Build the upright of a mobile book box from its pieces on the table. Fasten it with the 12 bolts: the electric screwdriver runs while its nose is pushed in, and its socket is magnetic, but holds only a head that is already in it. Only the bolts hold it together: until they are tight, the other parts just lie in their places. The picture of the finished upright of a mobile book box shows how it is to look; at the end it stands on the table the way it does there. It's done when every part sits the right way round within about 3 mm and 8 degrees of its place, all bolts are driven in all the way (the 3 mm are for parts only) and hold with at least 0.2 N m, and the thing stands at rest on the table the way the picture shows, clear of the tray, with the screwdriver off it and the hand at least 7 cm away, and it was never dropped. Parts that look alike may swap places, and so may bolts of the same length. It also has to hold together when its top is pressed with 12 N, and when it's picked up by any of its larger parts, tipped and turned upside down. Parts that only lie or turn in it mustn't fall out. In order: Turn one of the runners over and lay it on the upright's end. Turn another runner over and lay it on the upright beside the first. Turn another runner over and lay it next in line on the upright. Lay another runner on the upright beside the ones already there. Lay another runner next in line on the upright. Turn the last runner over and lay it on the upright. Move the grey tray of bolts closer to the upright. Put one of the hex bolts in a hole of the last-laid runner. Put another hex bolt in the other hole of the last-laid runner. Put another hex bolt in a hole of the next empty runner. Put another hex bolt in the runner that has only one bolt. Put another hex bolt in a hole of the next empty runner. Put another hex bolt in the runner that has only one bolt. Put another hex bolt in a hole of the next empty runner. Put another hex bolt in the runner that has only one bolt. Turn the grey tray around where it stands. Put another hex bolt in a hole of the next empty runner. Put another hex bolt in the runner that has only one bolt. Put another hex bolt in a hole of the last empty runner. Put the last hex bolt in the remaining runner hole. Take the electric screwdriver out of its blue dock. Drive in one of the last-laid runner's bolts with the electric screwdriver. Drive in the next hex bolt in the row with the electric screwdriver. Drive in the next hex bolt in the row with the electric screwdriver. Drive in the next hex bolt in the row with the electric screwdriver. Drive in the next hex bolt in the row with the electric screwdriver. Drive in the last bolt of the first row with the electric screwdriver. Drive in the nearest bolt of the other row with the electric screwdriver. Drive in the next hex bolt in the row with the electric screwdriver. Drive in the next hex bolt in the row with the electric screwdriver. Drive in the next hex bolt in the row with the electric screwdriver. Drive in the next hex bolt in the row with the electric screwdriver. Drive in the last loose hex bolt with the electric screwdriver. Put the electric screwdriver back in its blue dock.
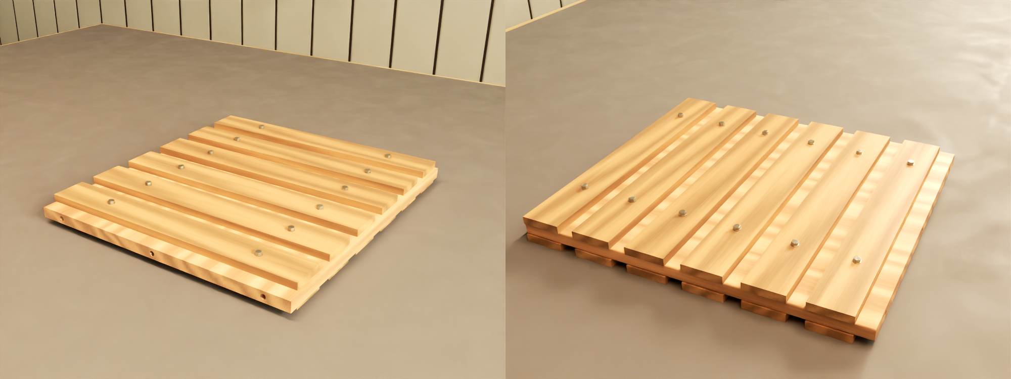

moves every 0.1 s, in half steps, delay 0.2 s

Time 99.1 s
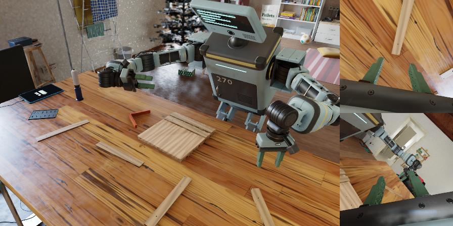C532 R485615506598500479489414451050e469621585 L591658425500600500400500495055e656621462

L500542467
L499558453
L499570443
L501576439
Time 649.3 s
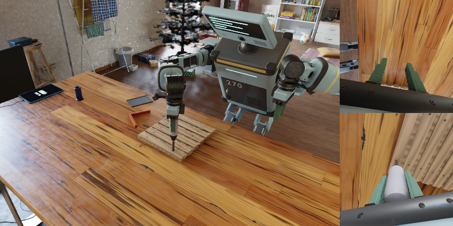C532 R507662487500600500515500599037e502620563 L612637473500600501437500422041e685606471

hold
hold
hold
hold
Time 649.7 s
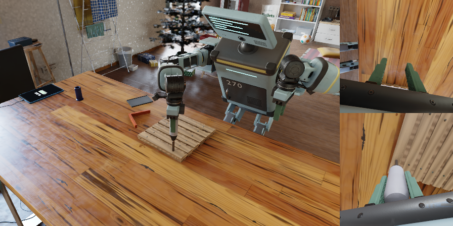C532 R507662487500600500514500599037e502620563 L612637473500600501437500422041e685606471

R502514500
Re500518500
hold
hold
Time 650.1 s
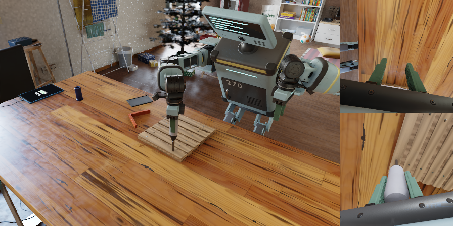C532 R507662487500600500514500599037e502620563 L612637473500600501437500422041e685606471

hold
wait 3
R500508500
R500488500
R493466505500502498500
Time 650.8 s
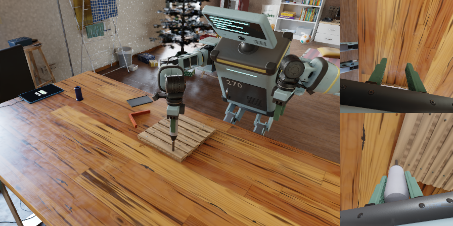C532 R507662487500600500514500599037e502621563 L612637473500600501437500422041e685606471

R474458521500510500500
R452456540500520502500
R435468553500526500500
R428478556498528500500
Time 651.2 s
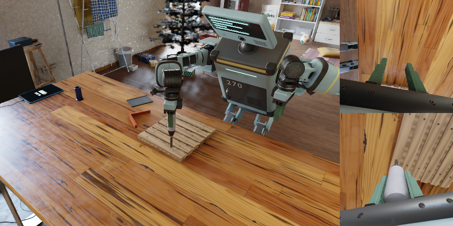C532 R501655492500600500522500598037e498617567 L612637473500600501437500422041e686606471

R426482559500530500500
R423480561500530500500e463478558
R424478559500530498500 Le500502500
R424478559500530498500e472484554
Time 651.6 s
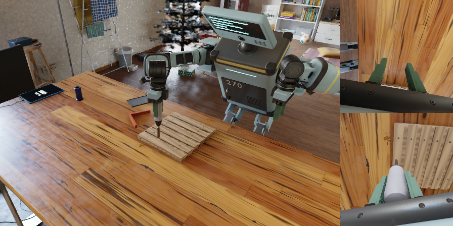C532 R485651504500600499543501590037e489615579 L612637473500600501437501422041e686605471

R423486561502530500500
R422470559498530502500
R425480561500530500500
R426482559500530500500
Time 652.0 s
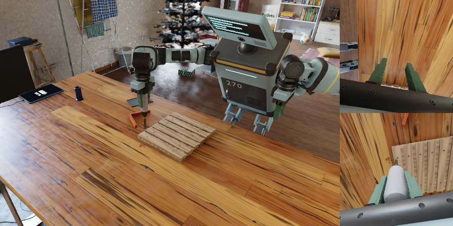C532 R468646517500600499563501578037e484613590 L612636473500600501437500422041e685606471

R424482559500530500500
R423480561500530500500
R423478561500530500500
R426480559500530500500
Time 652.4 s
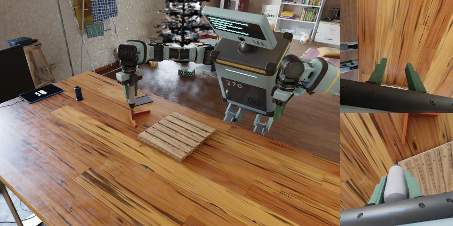C532 R451643530501600499579500562037e481611598 L612637473500600501437500422041e685606471

R428482556500530500500
R433484553500526500500
R448486541500520500500
R462488527500514502500
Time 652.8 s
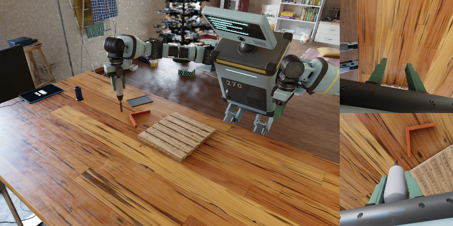C532 R436639543501600498590500543037e480609601 L612637473500600501437500422041e685606471

R483492513500508502500
hold
hold
hold
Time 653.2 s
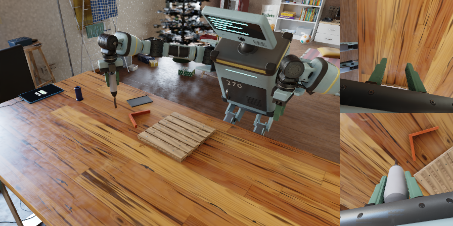C532 R431638546500600498593500537037e481608601 L612637473500600501437500422041e685606471

hold
B500499500
B500497500
B499493500
B498489500
R498498502 B498486500
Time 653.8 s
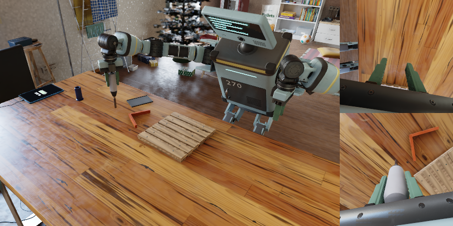C532 R430638547500600498593501537037e480608602 L611637474500600501437501422041e684606471

B498484500
B498481500
B497478500
B496475500
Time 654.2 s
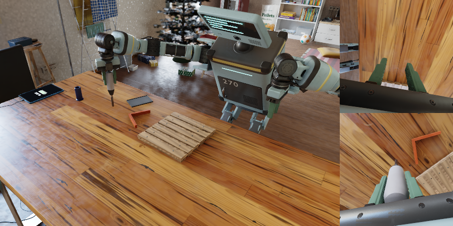C532 R425638552500600498593501537037e475607607 L606637479500600501437500422041e679606476

B496473500
B496470500
B496468500
B496467500
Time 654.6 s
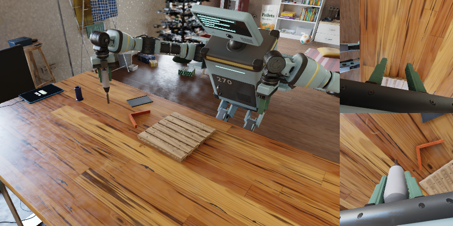C532 R415638562500600498593501537037e466607615 L597637488500600501437500422041e671606485

B495466499
B495464499
B495462500
B495461500
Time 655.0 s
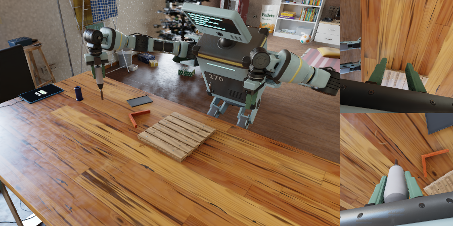C532 R405638571500600498593501537037e456607626 L587637498500600501437500422041e660606495

B495461500
B495461500
B494461500
B494461500
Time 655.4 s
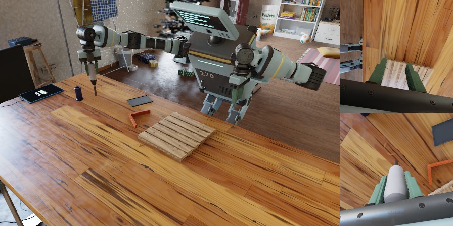C532 R393638584500600498593500537037e443607638 L574637510500600501437500422041e648606507

B495461500
B495462500
B495463500
B495465500
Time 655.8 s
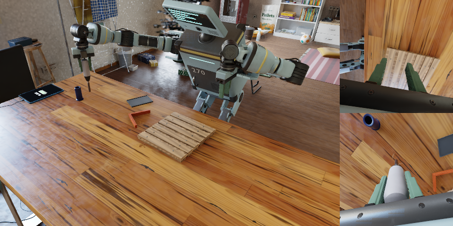C532 R381638596500600498593500537037e431607650 L562637522500600501437500422041e636606519

B496466500
B496468499
B496470499
B496472500
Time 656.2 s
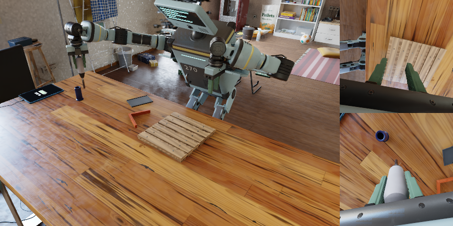C532 R370638606500600498593500537037e420607661 L551637533500600501437500423041e625606530

B496475500
B497477500
B497480500
B498483500
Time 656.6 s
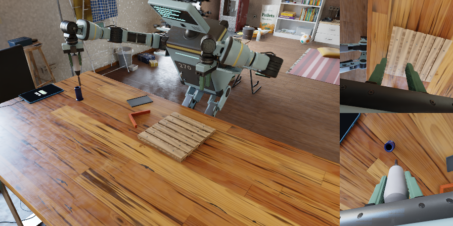C532 R361638615500600498593501537037e412607669 L543637541500600501437500423041e617606538

B498486500
B499489500
B499492500
B499495500
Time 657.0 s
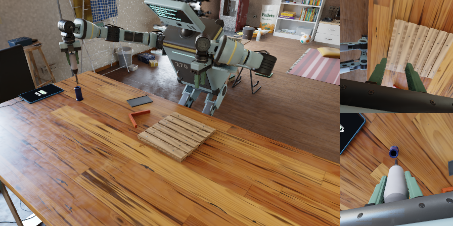C532 R357638619500600498593500537037e408607673 L539637545500600501437500423041e612606542

hold
hold
hold
hold
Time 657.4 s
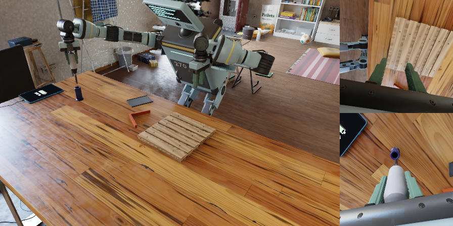C532 R357638620500600498593501537037e407607674 L538637546500600501437500423041e611606543

hold
hold
hold
hold
hold
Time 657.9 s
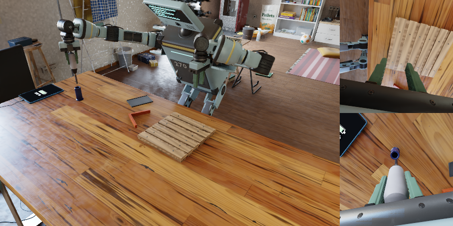C532 R357638620500600498593500537037e407607674 L538637546500600501437500423041e611606543

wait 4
R497506506
R491522515
R491538517502500498500
R494546511
R497548504
